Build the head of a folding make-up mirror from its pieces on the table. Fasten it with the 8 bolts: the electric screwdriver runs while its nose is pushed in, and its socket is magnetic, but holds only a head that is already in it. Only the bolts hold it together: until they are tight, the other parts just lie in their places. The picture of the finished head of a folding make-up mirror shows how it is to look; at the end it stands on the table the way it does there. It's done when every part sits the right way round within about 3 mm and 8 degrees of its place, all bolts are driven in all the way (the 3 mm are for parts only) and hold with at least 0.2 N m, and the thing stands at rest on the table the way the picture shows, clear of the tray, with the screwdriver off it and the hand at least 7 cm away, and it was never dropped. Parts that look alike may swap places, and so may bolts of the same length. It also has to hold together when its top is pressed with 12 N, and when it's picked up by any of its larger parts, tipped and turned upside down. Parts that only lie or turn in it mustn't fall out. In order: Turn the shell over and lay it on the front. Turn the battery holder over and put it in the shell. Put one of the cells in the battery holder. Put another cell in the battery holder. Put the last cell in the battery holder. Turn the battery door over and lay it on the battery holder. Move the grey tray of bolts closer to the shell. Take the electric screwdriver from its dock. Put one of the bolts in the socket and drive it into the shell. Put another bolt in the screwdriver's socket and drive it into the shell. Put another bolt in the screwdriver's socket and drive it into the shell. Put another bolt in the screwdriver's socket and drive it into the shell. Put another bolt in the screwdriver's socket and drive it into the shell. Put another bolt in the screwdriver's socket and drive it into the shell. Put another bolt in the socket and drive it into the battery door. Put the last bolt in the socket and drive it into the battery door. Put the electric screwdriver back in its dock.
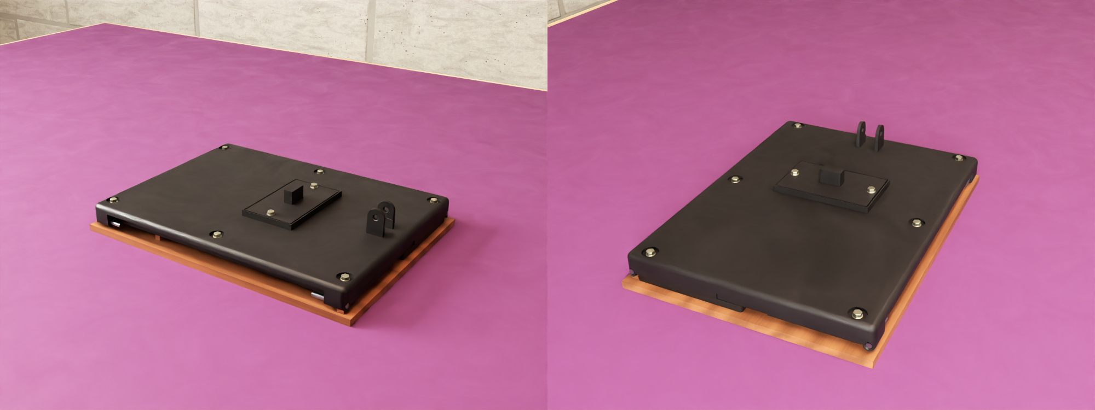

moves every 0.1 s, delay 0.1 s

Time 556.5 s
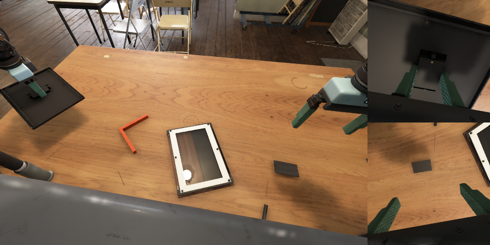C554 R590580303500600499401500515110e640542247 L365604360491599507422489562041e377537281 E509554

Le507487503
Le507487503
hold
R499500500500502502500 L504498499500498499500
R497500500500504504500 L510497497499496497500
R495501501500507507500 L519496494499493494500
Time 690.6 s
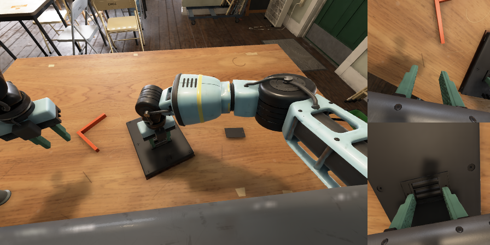C554 R483631321500600500589500546050e556559306 L417596301500600500589500546040e368525243 E494554

R500494500
R501489500
R504484500
R509482500
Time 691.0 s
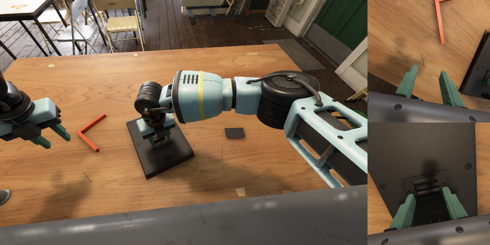C554 R484626321500600500589500545050e558557306 L417596301500600500589500546040e368525243 E494554

R519482500
R529483499
R537485499
R543487498500500500500
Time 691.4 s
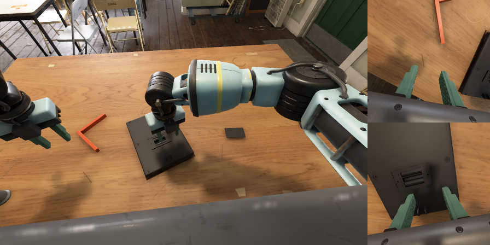C554 R496619320500600500589500546050e571553308 L417596301500600500589500546040e368525243 E494554

R547488498e546488497
R548487499500500500490
R548487500
R548487500
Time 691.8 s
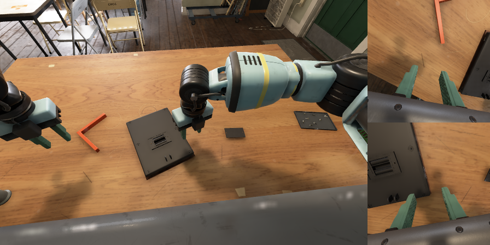C554 R516613320500600501589500545040e592548305 L417596301500600500589500546040e368525243 E494554

R547486499499500499500
R546487498
R547488499
R549488500e541489477
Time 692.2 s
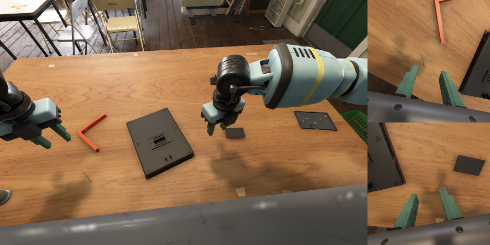C554 R537607319500600500589500545040e611545298 L417596301500600500589500546040e368525243 E494554

R550487499
R549486499
R548486499
R547487499
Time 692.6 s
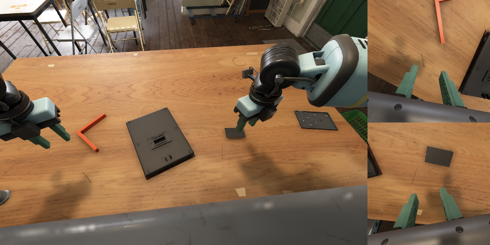C554 R556601319500600500589500546040e624541288 L417595301500600500589500546040e368524243 E494554

R542488499
R534490499
R524493500e512494484
R516496500
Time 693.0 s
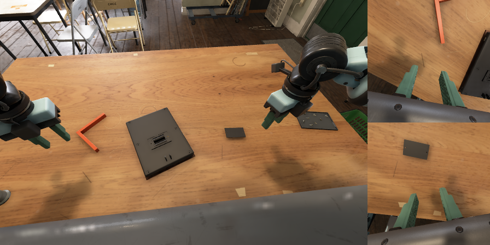C554 R574596318500600500589500546040e637539274 L417595301500600500589500546040e368524243 E494554

R507498500
hold
R500500500
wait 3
B500503500
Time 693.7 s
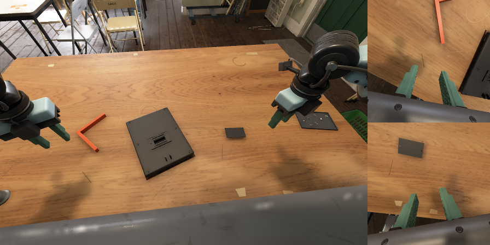C554 R576595318500600499589500546040e638538273 L417595301500600500589500546040e368524243 E494554

B500507500
B500510500
B500513500
B500516500
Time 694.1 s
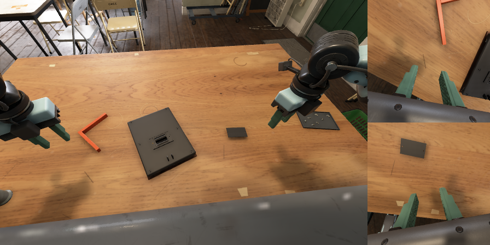C554 R576596318500600499589500546040e637538273 L417595301500600500589500546040e367524243 E494554

B500519500
B500522500
B500525500
B500527500
